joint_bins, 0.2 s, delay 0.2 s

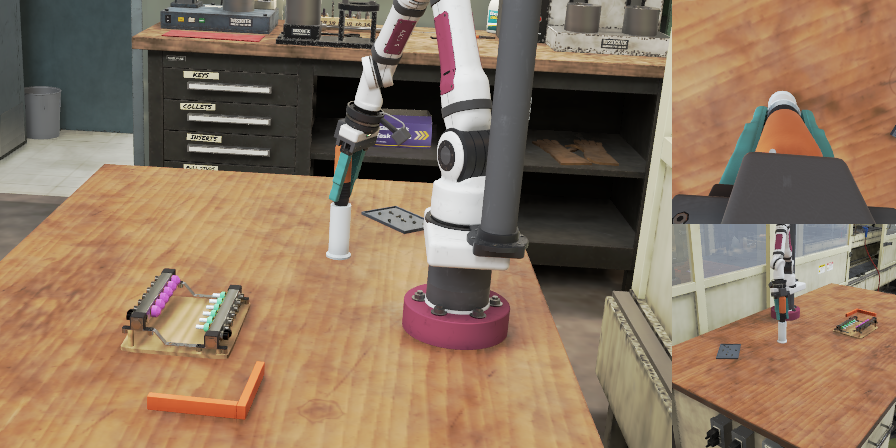R joints 61 17 125 11 30 -55, 204 -303 127, 22 -13 -97, -50 -87 0, 33. Camera 150 1472 652, 3 -95 -31, -100 -5 5

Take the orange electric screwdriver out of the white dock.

128 124 127 123 134 130 0
